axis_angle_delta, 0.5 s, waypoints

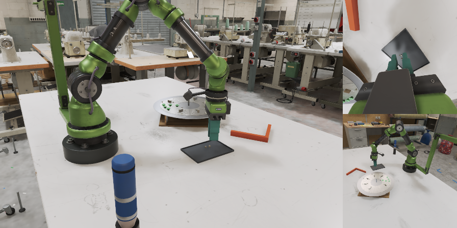R 348 -191 47, 0 0 -100, -52 -86 0, 17. Camera -172 -743 401, 51 79 -35, 84 -54 1

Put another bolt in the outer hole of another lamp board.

position: 0.0 -0.1 -3.1
